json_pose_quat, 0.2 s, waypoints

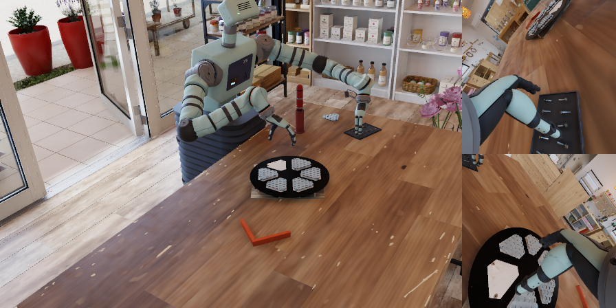R 501 -257 148, 0 0 -100, 98 18 0, 81, tips 13 -10 103, 18 89 104, 3 89 105. L 629 197 36, 0 0 -100, -36 93 0, 81, tips 13 9 104, 18 -84 106, 3 -87 105. Base. Camera 1378 -1670 1007, -55 68 -48, 80 60 -7
{"right": {"position": [0.501, -0.257, 0.148], "rotation": [0.000, 0.640, 0.768, 0.001], "gripper": 0.081, "thumb": [0.013, -0.010, 0.103], "index": [0.018, 0.089, 0.104], "middle": [0.003, 0.089, 0.105]}, "left": {"position": [0.629, 0.197, 0.036], "rotation": [0.001, -0.186, 0.983, -0.001], "gripper": 0.081, "thumb": [0.013, 0.009, 0.104], "index": [0.018, -0.084, 0.106], "middle": [0.003, -0.087, 0.105]}, "base": [0.000, 0.000, 0.000]}

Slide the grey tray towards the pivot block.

{"right": {"thumb": [0.013, -0.011, 0.103], "index": [0.018, 0.089, 0.105], "middle": [0.003, 0.090, 0.105]}, "left": {"position": [0.628, 0.196, 0.046], "rotation": [0.001, -0.185, 0.983, -0.001], "index": [0.018, -0.087, 0.105]}}
